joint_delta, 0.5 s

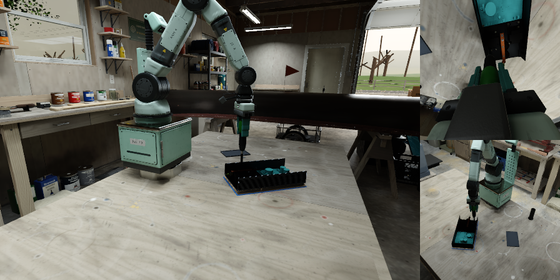R joints -9 26 12 127 -11 29 -10, 354 94 203, 0 0 -100, 63 -77 0, 37. Camera 613 -800 418, -40 88 -26, 91 42 1

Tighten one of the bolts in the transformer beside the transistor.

R495509496501497491505464
